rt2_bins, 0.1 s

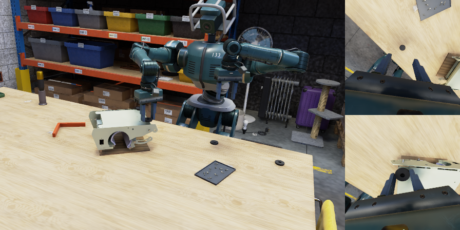R 592 -76 147, 0 0 -100, 87 -49 -1, 38. L 409 200 242, 0 0 -100, 62 -79 0, 58. Base. Camera 1584 458 579, -86 -37 -35, -41 91 6

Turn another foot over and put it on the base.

0 128 130 127 128 128 128 190 128 128 128 128 128 128 121 128 128 128
